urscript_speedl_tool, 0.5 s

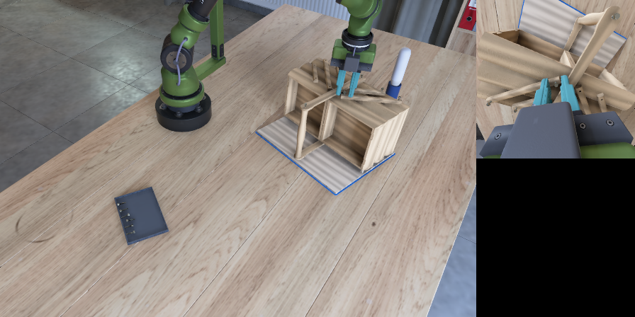R 275 579 858, 0 100 0, -96 0 29, 20. Camera 1533, 0 69 72, 100 -1 0

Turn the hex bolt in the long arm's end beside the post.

speedl(in_tool([0.000, 0.000, 0.000, -0.01, 0.00, -1.60]), a=5)
rq_move(200)
